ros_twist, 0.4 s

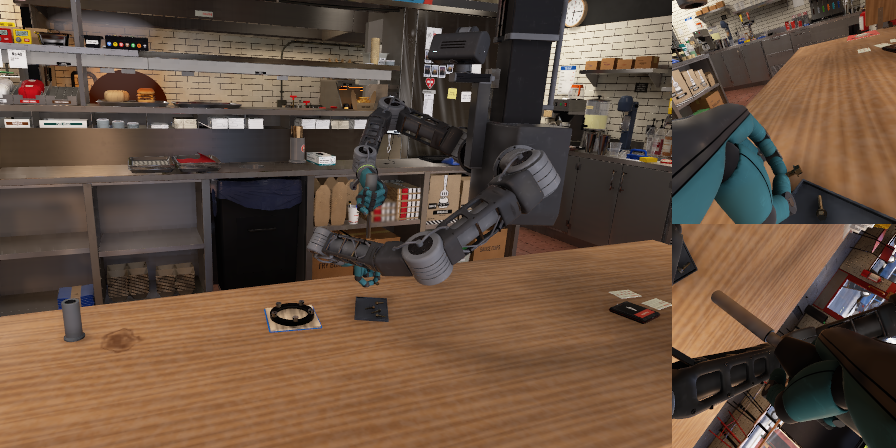R 437 88 316, 56 79 -25, -81 47 -34, 0, tips 36 64 103, 20 37 71, 5 38 70, -9 34 66. L 377 26 53, -42 9 -90, 67 71 -23, 0, tips 17 -41 105, 19 -55 107, 7 -45 63, -10 -43 55. Base. Camera 563 1396 623, -5 -96 -27, -100 4 3

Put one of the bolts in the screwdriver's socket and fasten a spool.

right_twist: {linear: {x: 0.096, y: 0.026, z: -0.012}, angular: {x: 0.00, y: -0.01, z: -0.71}}
right_gripper: {position: 0.000}
right_thumb: {thumb_x: 0.000, thumb_y: 0.000, thumb_z: 0.000}
right_index: {index_x: 0.000, index_y: 0.000, index_z: 0.000}
right_middle: {middle_x: 0.000, middle_y: 0.000, middle_z: 0.000}
right_ring: {ring_x: 0.000, ring_y: 0.000, ring_z: 0.000}
left_twist: {linear: {x: 0.010, y: -0.013, z: 0.031}, angular: {x: 0.06, y: 0.39, z: 0.57}}
left_gripper: {position: 0.000}
left_thumb: {thumb_x: 0.000, thumb_y: 0.000, thumb_z: 0.000}
left_index: {index_x: 0.000, index_y: 0.000, index_z: 0.000}
left_middle: {middle_x: 0.000, middle_y: 0.000, middle_z: 0.000}
left_ring: {ring_x: 0.000, ring_y: 0.000, ring_z: 0.000}
cmd_vel: {linear: {x: 0.000, y: 0.000}, angular: {z: 0.000}}
